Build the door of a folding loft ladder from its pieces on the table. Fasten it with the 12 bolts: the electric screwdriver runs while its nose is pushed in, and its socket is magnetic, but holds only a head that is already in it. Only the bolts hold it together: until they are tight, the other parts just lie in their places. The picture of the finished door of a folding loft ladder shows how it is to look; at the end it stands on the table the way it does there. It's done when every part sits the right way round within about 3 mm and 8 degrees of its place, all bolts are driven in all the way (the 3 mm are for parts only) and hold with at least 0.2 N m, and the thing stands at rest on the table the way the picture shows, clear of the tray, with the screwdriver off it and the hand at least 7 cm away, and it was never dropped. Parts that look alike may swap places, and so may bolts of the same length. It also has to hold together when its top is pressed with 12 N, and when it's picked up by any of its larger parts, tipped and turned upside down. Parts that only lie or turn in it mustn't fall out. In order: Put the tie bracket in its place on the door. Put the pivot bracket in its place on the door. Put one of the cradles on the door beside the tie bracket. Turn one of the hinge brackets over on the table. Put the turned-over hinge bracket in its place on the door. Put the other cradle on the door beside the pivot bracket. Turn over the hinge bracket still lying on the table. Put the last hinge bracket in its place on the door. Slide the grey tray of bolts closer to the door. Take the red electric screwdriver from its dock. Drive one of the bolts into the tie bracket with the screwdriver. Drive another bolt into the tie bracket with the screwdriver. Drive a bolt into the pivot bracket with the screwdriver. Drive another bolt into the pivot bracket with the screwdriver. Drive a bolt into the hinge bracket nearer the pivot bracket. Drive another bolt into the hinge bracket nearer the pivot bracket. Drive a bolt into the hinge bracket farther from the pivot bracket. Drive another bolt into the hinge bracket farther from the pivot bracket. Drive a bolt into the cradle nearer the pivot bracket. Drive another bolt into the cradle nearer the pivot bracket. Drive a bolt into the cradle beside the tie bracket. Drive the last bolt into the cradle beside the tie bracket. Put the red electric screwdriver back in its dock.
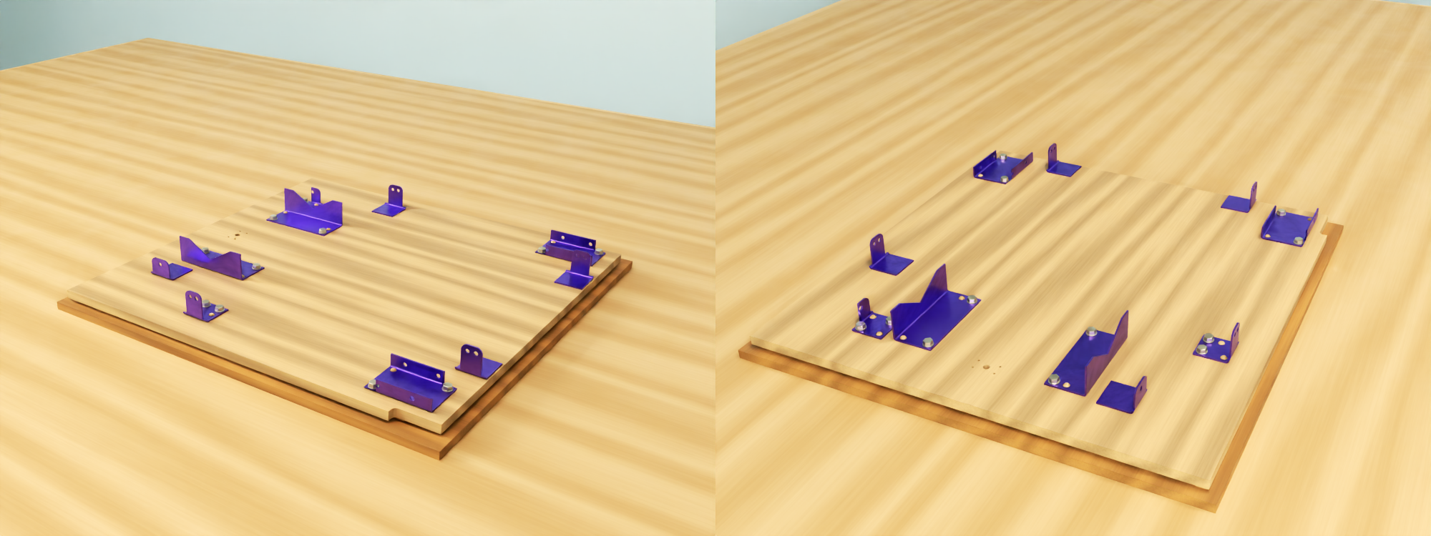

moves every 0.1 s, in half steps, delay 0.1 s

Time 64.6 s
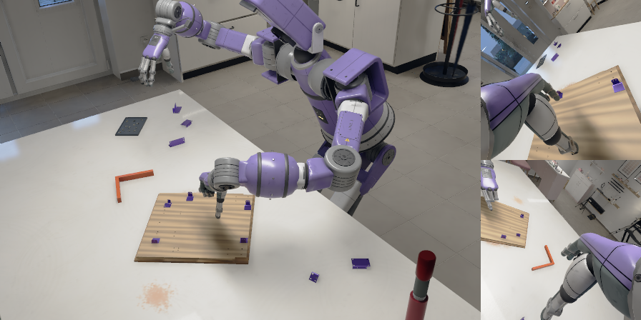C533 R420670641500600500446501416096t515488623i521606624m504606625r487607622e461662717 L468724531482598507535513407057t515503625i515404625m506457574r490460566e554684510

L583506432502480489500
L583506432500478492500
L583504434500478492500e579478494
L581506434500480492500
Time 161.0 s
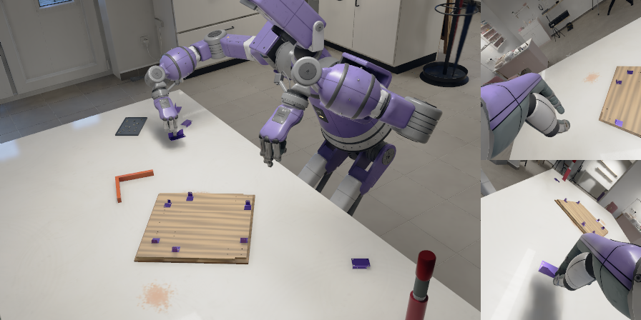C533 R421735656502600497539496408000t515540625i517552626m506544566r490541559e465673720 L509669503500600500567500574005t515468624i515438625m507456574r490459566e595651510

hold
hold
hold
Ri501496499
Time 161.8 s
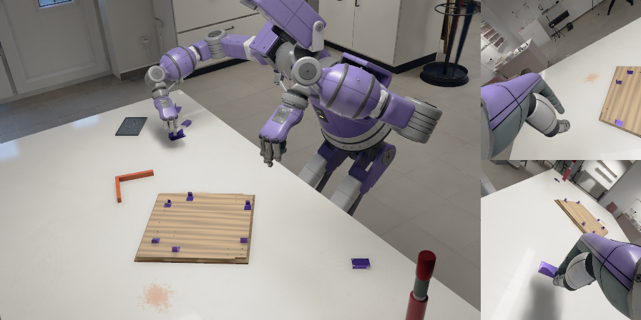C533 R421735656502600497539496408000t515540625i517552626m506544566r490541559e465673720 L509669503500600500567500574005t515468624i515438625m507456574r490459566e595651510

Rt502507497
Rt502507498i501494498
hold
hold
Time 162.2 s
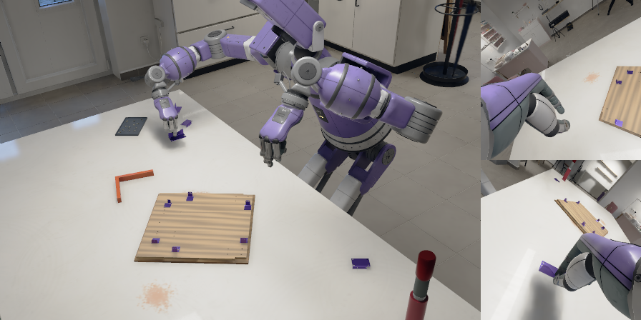C533 R421735656502600497539496408000t515541624i517553626m506544566r490541559e465673720 L509669503500600500567500574005t515468624i515438625m507456574r490459566e595651510

hold
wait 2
R501498494
R500496484500502500500
R502492465500506500500
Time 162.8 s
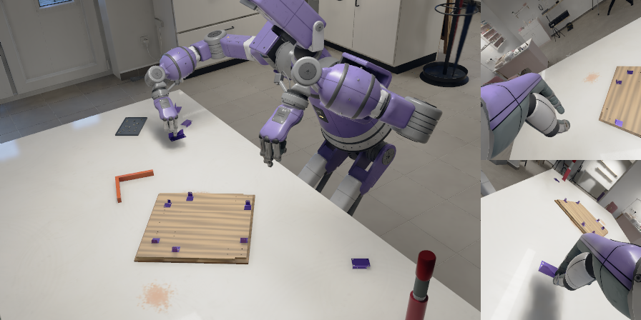C533 R421734655502600497539496408000t516541625i517553626m506544566r490541559e465673720 L509669503500600500567500574005t515468624i515438625m507456574r490459566e595651510

R503490444500510500500t501506498e489502486
R507486422500514500500
R508484404500516500500
R510484393498518500500
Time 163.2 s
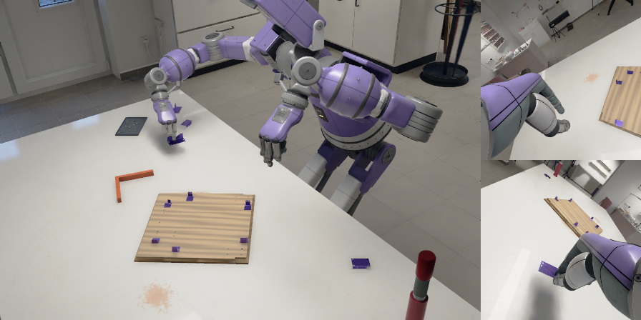C533 R422732643502600497531497405000t515541624i517552626m506544566r490541559e463674717 L509669503500600500567500574005t515468624i515438625m507456574r490459566e595650510

R508484391498518500500
R506486394498520500500
R507488390500520498500e466516440
R509492389500520500500
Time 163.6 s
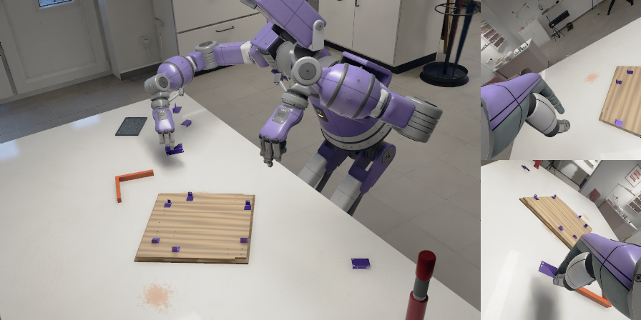C533 R424729620502600496518496402000t515541624i517552626m506544566r490541559e457679708 L509669503500600500567500574005t515468624i515438625m507456574r490459566e595650510

R510494391498518500500
R510498391498518500500
R507504390498520500500
R507508390500520500500e476510415
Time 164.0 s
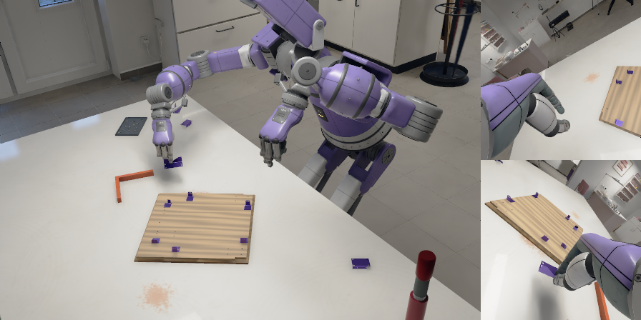C533 R426728597502600496504496400000t515541624i517552626m506544566r490541559e450682693 L509669503500600500567500574005t515468624i515438625m507456574r490459566e595650510

R510512393500518500500
R511512395498518500500
R511516399498520500500
R511520405498518500500
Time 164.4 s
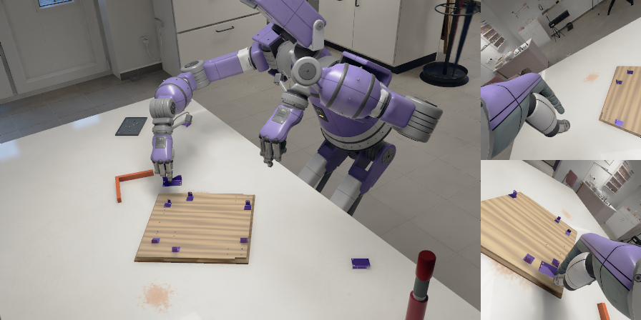C533 R428730574502600495491496401000t515541624i517552626m506544566r490541559e446685674 L509669503500600500567500574005t515468624i515438625m507456574r490459566e595650510

R509520414500516500500
R505516433500514502500
R503510452500510502500
R501508471e502498473
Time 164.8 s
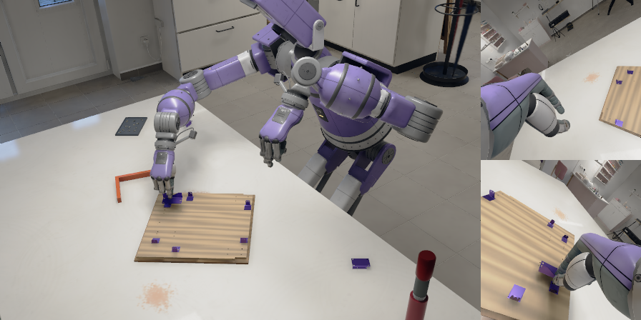C533 R430734557501600495480496402000t515541624i517552626m506544566r490541559e447688658 L509669503500600500567500574005t515468624i515438625m507456574r490459566e595650510

R499504488498502500500
hold
hold
hold
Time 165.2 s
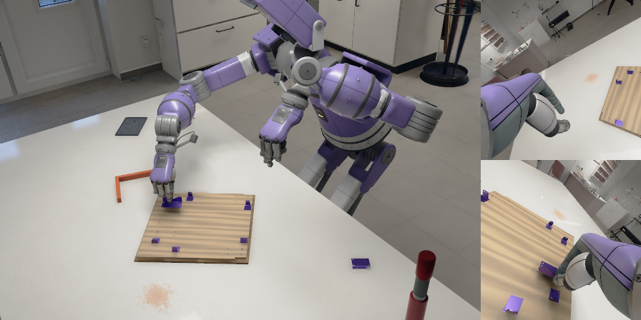C533 R430734554501600495478495403000t515541624i517552626m506544566r490541559e447687654 L509669503500600500567500574005t515468624i515438625m507456574r490459566e595650510

hold
R500500500
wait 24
Ri501493498
hold
R500504500
R500510498
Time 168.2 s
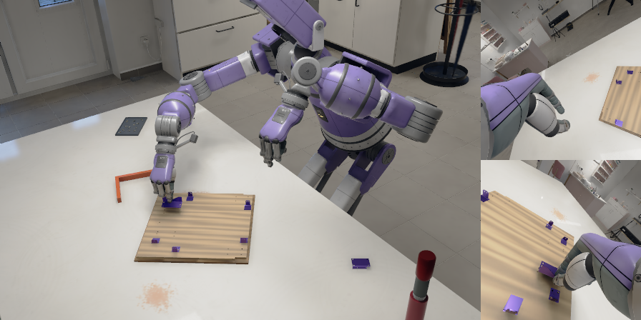C533 R430735555501600495478495403000t515541624i517552626m506544566r490541559e447687654 L509669503500600500567500574005t515468624i515438625m507456574r490459566e595650510

R499518496500498498500
R497524497
R497526497498498499500
R500522498
